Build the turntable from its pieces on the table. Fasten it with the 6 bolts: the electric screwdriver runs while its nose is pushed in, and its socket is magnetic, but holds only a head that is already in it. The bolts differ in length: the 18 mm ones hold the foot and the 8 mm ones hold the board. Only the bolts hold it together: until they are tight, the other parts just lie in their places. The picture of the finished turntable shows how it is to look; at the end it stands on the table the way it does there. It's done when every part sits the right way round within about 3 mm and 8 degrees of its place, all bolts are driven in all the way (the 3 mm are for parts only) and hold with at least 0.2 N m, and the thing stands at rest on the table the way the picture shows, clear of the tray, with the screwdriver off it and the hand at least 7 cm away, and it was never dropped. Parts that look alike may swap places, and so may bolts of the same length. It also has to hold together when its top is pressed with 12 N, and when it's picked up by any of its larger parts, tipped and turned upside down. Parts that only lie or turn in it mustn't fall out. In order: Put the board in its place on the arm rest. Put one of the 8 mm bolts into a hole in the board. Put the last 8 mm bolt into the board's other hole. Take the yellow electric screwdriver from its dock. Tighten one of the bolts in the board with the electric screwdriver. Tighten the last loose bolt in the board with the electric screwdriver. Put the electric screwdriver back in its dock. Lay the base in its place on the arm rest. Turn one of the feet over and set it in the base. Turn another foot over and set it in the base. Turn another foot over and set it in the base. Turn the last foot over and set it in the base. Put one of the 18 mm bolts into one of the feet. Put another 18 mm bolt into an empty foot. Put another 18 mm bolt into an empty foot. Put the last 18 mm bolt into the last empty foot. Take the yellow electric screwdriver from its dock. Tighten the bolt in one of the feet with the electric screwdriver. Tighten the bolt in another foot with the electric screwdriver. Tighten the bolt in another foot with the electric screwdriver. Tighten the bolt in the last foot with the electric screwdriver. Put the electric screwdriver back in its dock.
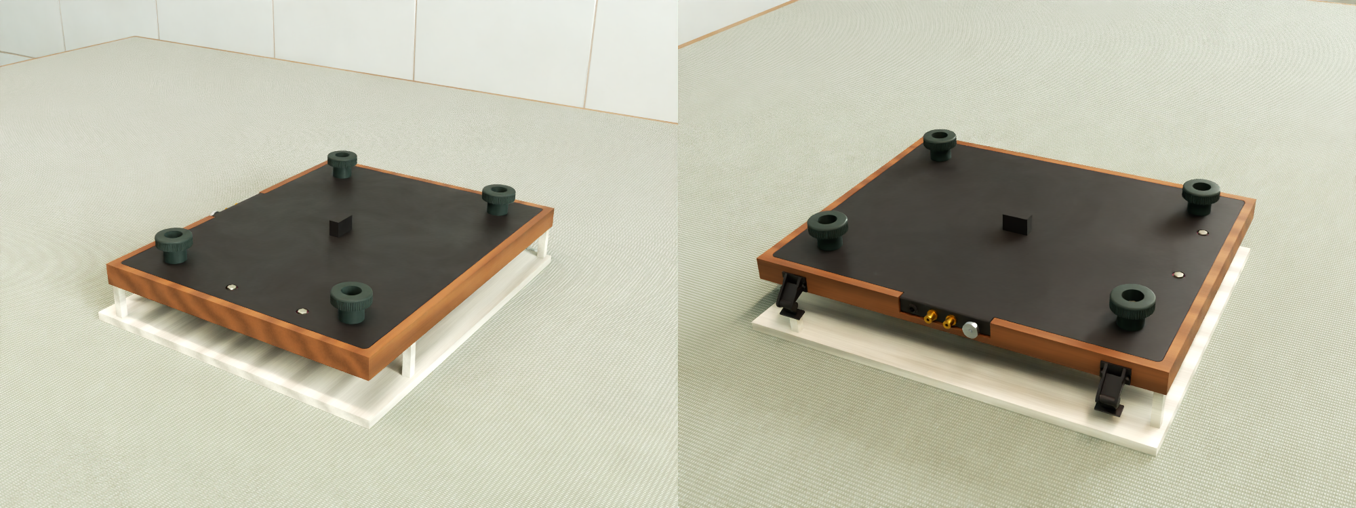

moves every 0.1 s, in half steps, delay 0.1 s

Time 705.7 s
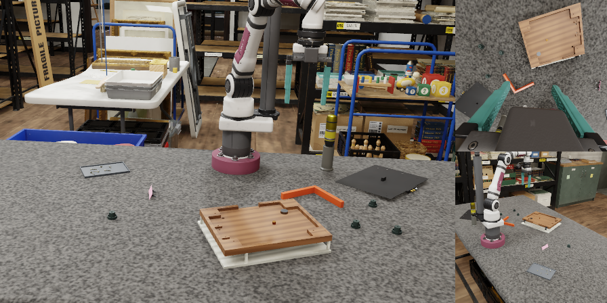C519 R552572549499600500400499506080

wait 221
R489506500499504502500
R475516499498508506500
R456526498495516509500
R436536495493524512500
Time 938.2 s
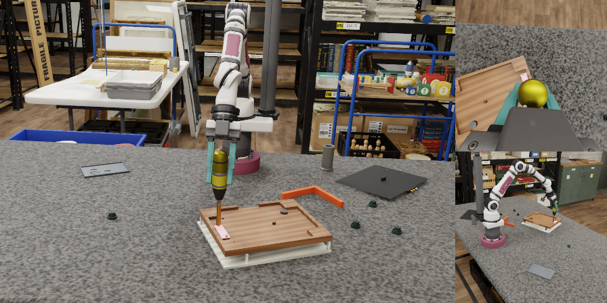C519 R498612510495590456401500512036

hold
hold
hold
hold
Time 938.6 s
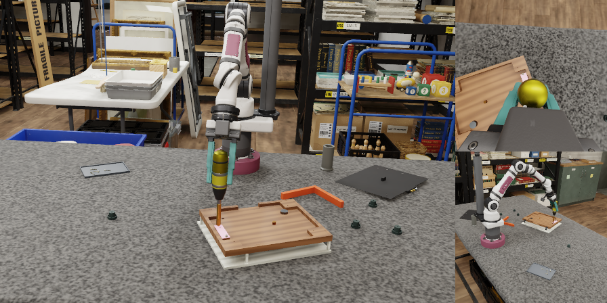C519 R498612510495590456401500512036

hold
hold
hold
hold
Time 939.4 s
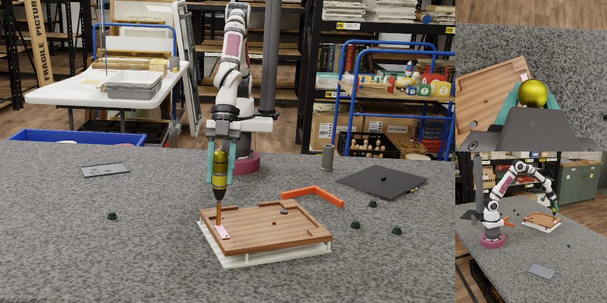C519 R498612510495590456401500512036

hold
hold
hold
R500500500500508500500
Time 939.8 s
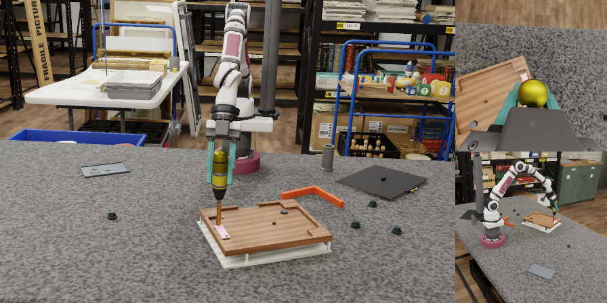C519 R498612510495590456401500512036

R497498501500518500500
R497498501502526501500
R497498501504532500500
R499498504503536499500
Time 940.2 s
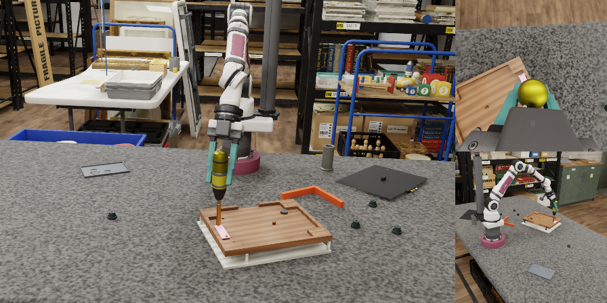C519 R498612510488590458404500527036

R498498506503536499500
R500498504503534499500
R500498504502534501500
R500498504500536500500
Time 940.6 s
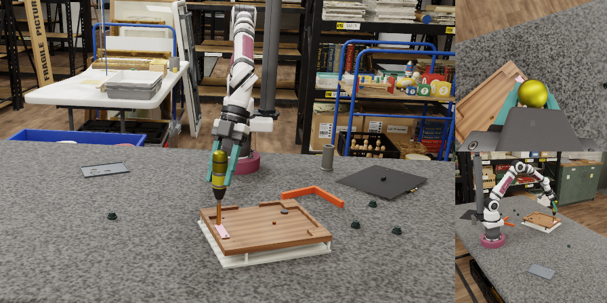C519 R496612511477590463414499552036

R499498504498536499500
R500498504498534499500
R501498503501534498500
R502498501501534498500
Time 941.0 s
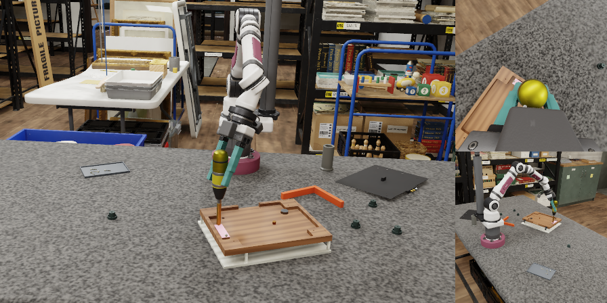C519 R495612513468590470431500573036

R500498500501534498500
R499498502499534497500
R499498502498534499500
R502498501498534499500
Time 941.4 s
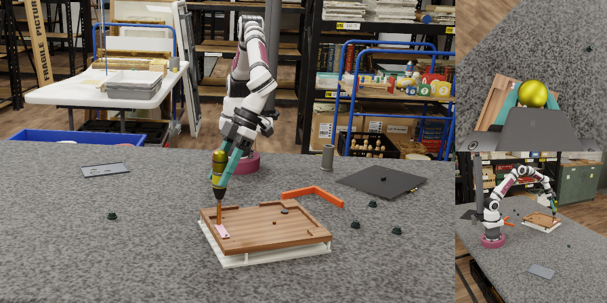C519 R495612514461590480453499588036

R502500501498536499500
R500500500499536497500
R501500498499534497500
R501500498498530499500
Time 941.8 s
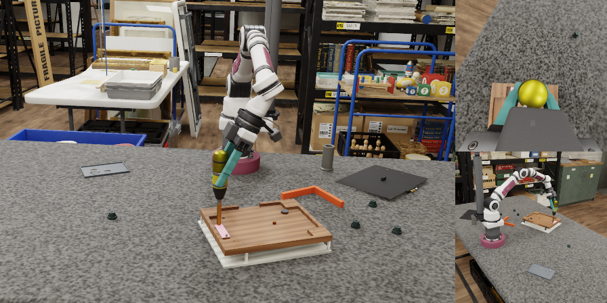C519 R494612515457590491478499598036

R501500498496526499500
R501502498496518499500
hold
hold
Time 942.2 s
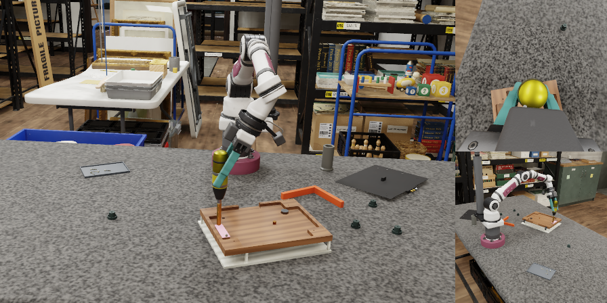C519 R494612516455589499495499600036

hold
hold
hold
hold
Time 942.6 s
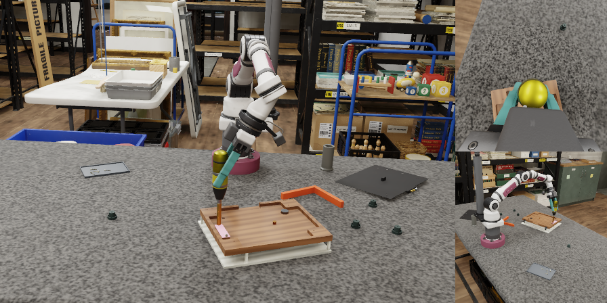C519 R494612516455589499495499600036

hold
hold
hold
hold
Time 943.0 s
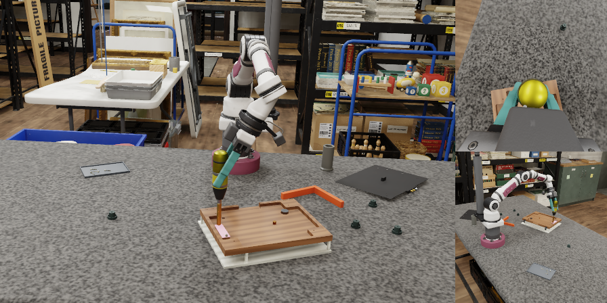C519 R494612516455589499495499600036

hold
hold
hold
hold
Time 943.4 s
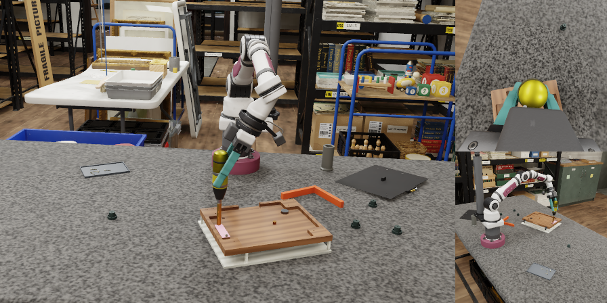C519 R494612516455589499495499600036

hold
hold
hold
hold
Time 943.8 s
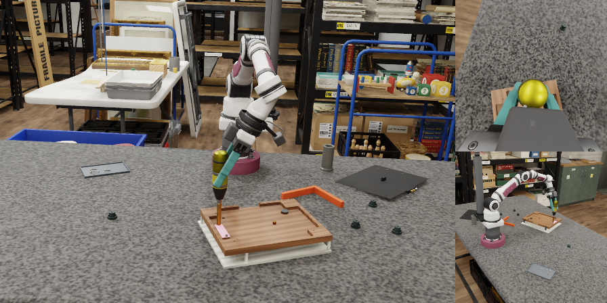C519 R494612516455589499495499600036

hold
hold
hold
hold
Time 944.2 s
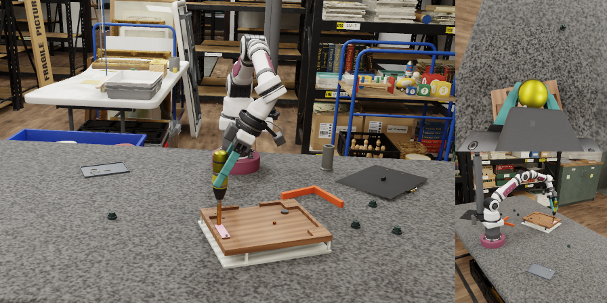C519 R494612516455589499495499600036

hold
hold
hold
hold
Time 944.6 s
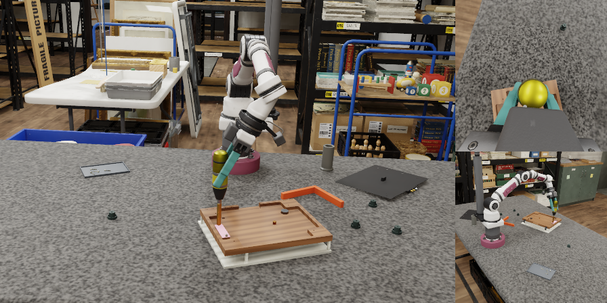C519 R494612516455589499495499600036

hold
hold
hold
hold
hold
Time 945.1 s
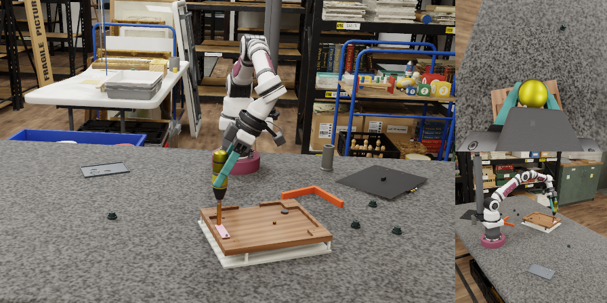C519 R494612516455589499495499600036

hold
hold
hold
hold
hold
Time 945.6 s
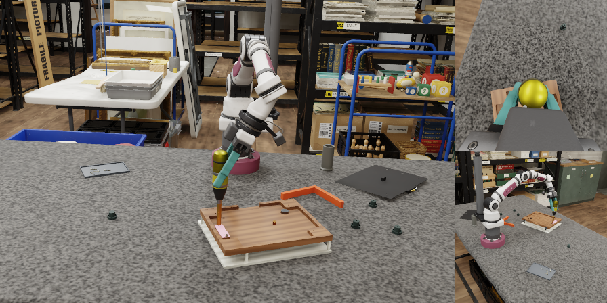C519 R494612516455589499495499600036

hold
hold
hold
hold
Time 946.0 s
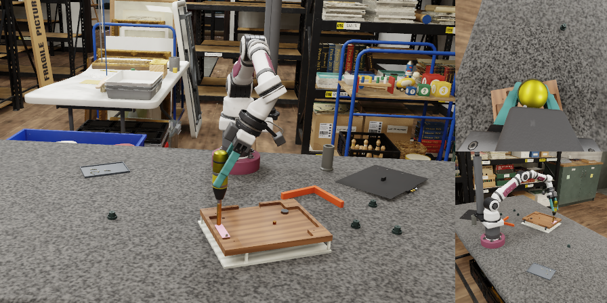C519 R494612516455589499495499600036

hold
hold
hold
hold
hold
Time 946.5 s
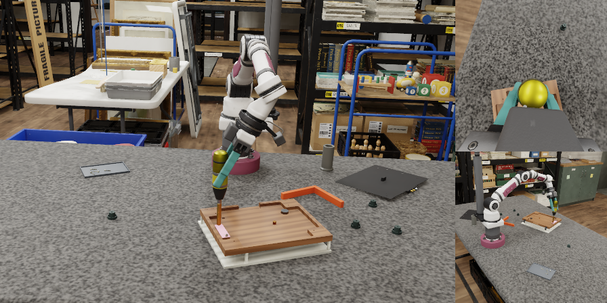C519 R494612516455589499495499600036

hold
R501500498496494499500
R500498500496484499500
R500498500499476497500
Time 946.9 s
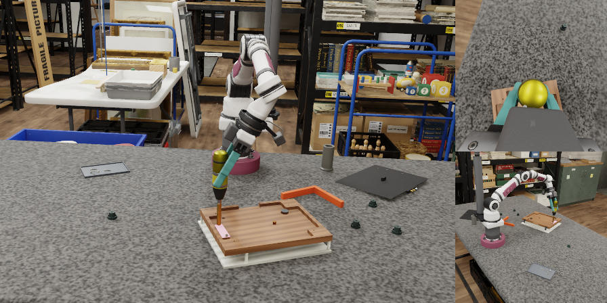C519 R494612516455589498494499600036

R500498500500470496500
R503498499500466496500
R504498500501464496500
R507498498501464498500
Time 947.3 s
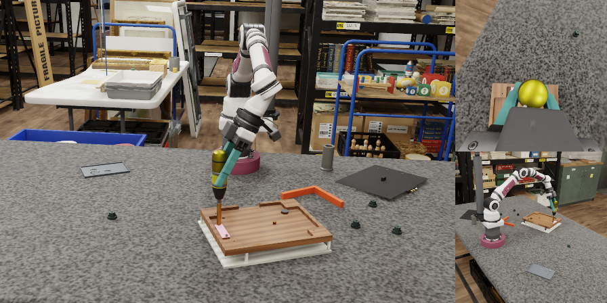C519 R494612515458590488473500596036

R506498500501464496500
R506496500501464496500
R506496500501464498500
R504496500500464500500
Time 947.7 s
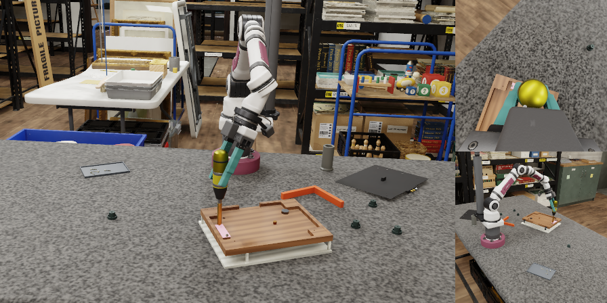C519 R495612514463590477448500585036

R503496499501464498500
R503496499503464499500
R502496501502464501500
R502496501500464500500
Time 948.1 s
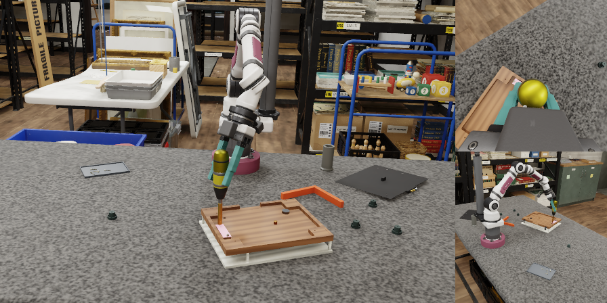C519 R496612513470590468427500568036

R500496500500464500500
R501498498500464500500
R501496498500464500500
R501496498499464502500
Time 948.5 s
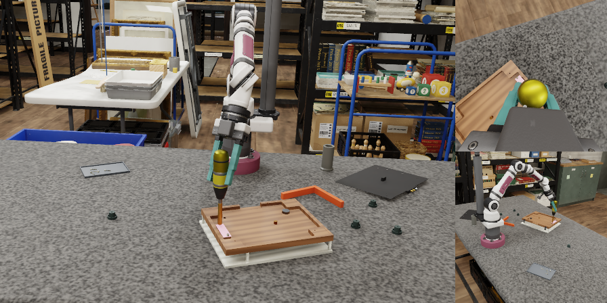C519 R497612512481590461411501545036

R500496500499464502500
R500496500499468502500
R500498500499474504500
R500498500499482504500
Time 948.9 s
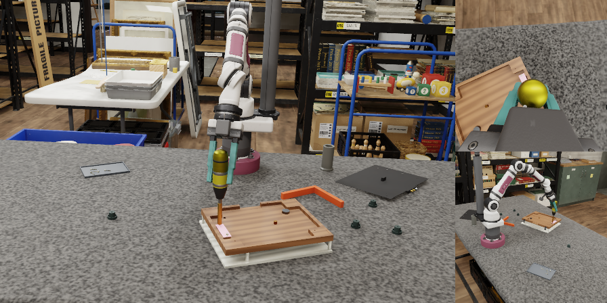C519 R498612511492590457402502521036

hold
R498500499501498503500
hold
hold
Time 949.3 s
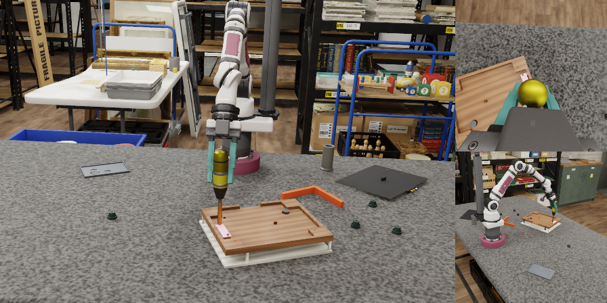C519 R499612511496590456401501512036

hold
hold
hold
hold
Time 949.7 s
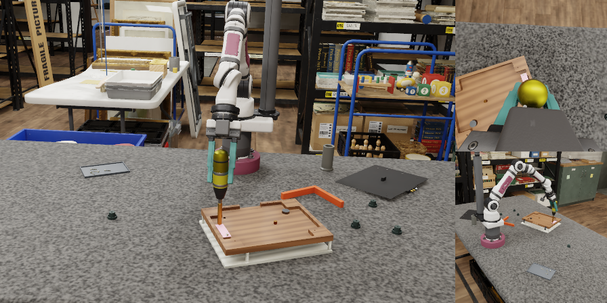C519 R499612511496590456401501512036

hold
hold
hold
hold
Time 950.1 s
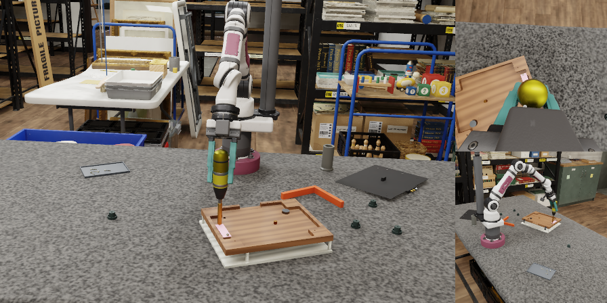C519 R499612511496590456401501512036

hold
hold
hold
hold
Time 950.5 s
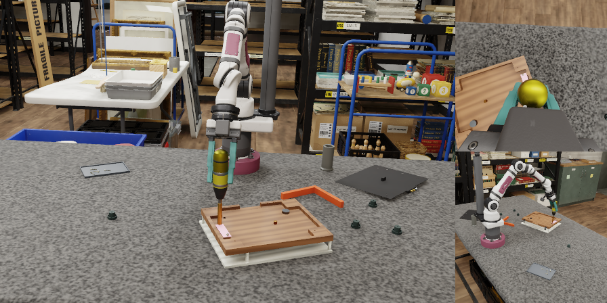C519 R499612511496590456401501512036

hold
hold
hold
R497500501499502502500
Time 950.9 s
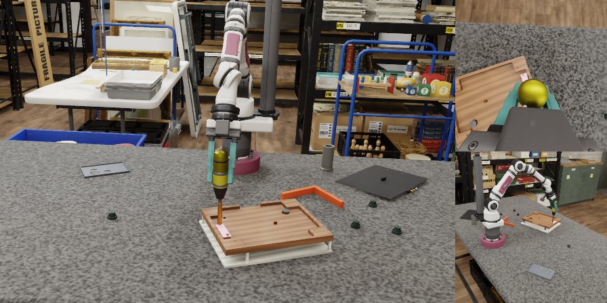C519 R499612511496590456401501512036

R497498501499512502500
R499498502501522503500
R497500501503528503500
R496500500504532501500
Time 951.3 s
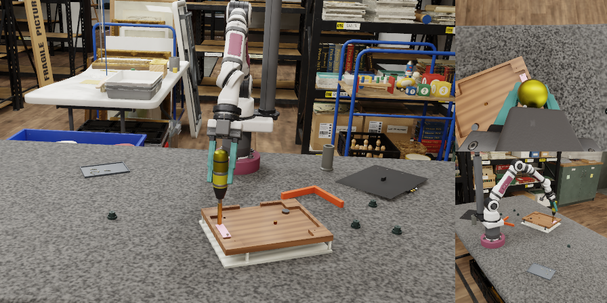C519 R498612511491590457402501521036

R495500502503536499500
R494500504502536501500
R496500505502534501500
R496500505501534503500
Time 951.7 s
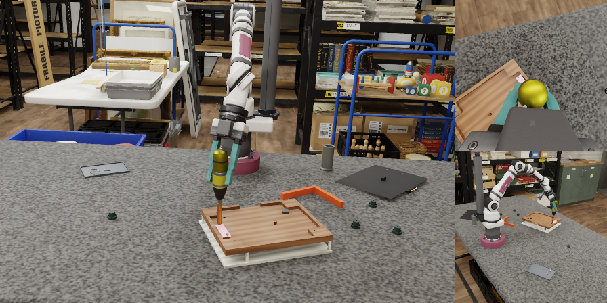C519 R497612512481590461411501545036

R496500505501536503500
R494500504499536502500
R495500502499534502500
R497498503502534501500
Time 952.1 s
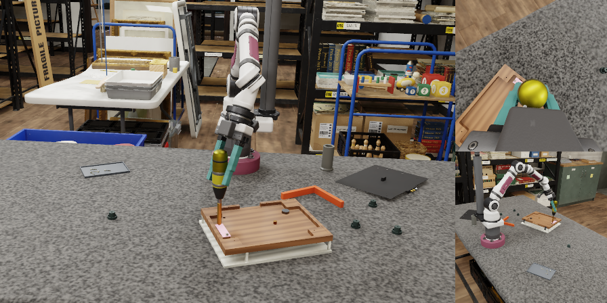C519 R496612513471590467426501567036

R497498501501534503500
R499498502501534503500
R499498502499534502500
R501500503497536501500
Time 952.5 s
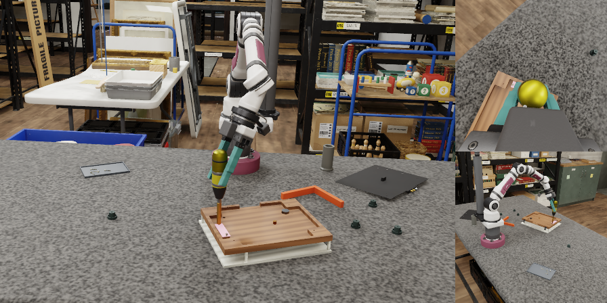C519 R495612514463590477446500584036

R502500501499536502500
R502500501500534500500
R502500501498534499500
R502500501498534499500
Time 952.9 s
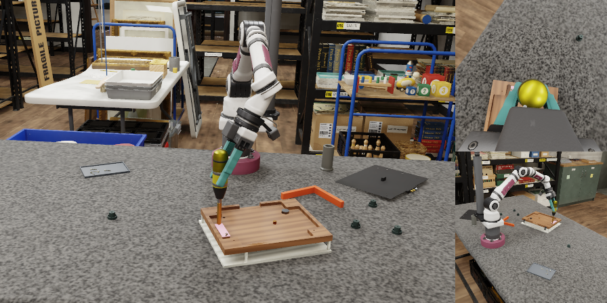C519 R495612515458590488471499596036

R503502499498530499500
R503502499498524499500
R501502498496512499500
hold
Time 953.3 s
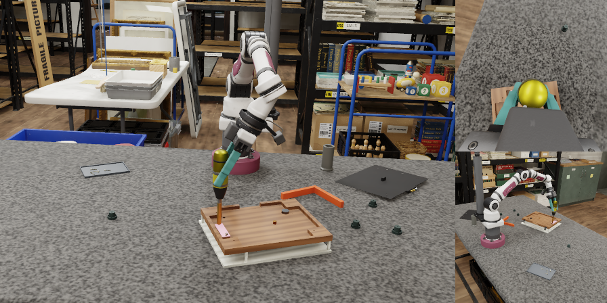C519 R495612516455589498494499600036

hold
hold
hold
hold
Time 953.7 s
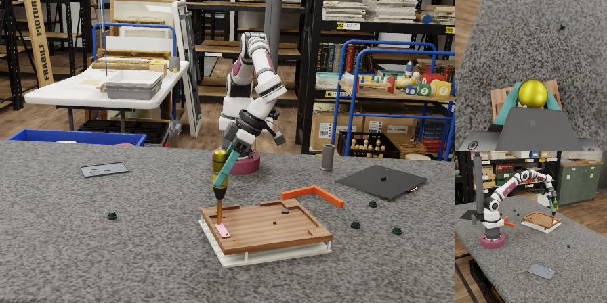C519 R495612517455589499495499600036

hold
hold
hold
hold
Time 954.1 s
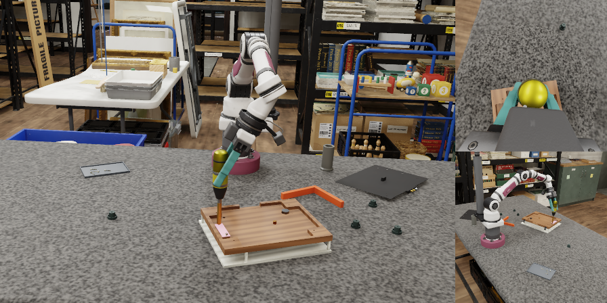C519 R495612517455589499495499600036

hold
hold
hold
hold
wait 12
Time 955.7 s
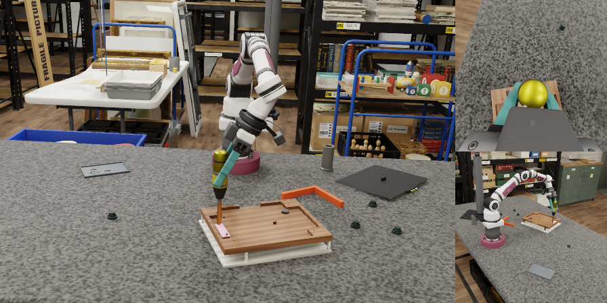C519 R495612517455589499495499600036

hold
hold
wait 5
R501502496498500499500
hold
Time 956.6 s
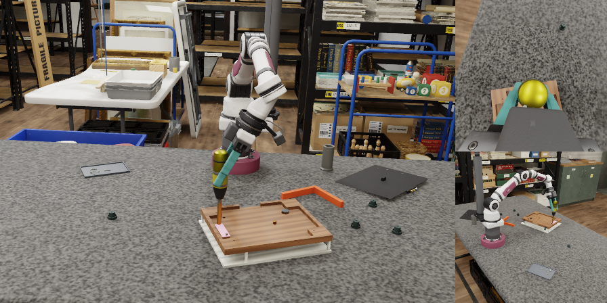C519 R495612517455589499495499600036

hold
hold
hold
hold
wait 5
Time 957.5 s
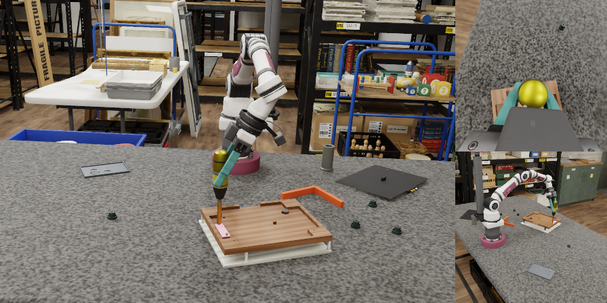C519 R495612517455589499496499600036

hold
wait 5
R501500498497496497500
R500498500497488497500
R500498500499478497500
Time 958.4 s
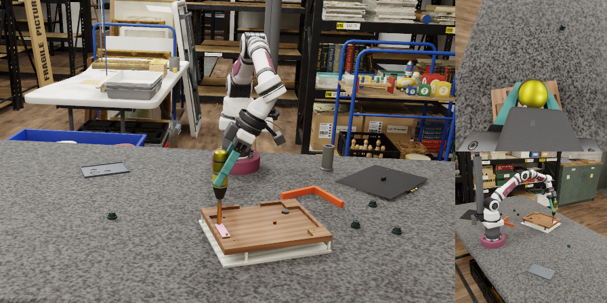C519 R495612517455590498494499600036

R503498499499470497500
R504498500500468496500
R504498500501466496500
R507498498501464496500
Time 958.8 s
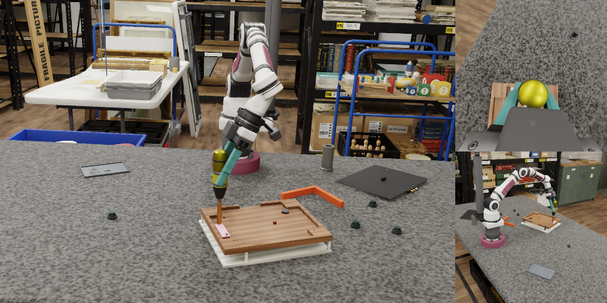C519 R495612516458590488472500596036

R506498500501462496500
R508498501501462496500
R508498501501464496500
R506498500501464498500
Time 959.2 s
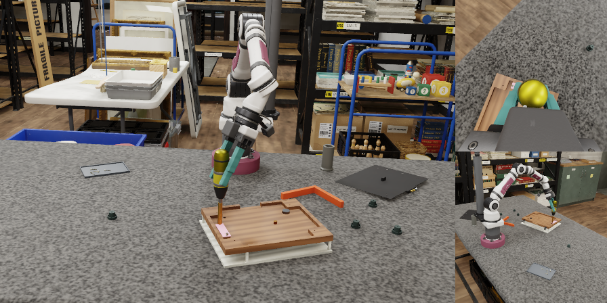C519 R496612514462589476447500585036

R504498500501464498500
R503498499503464497500
R503498499503464497500
R504498501501464498500
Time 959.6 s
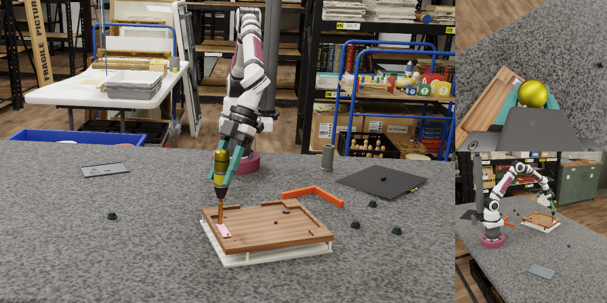C519 R497612513470590467426500567036

R502498501500464500500
R500498500500462500500
R500498500503464499500
R500498500502464501500
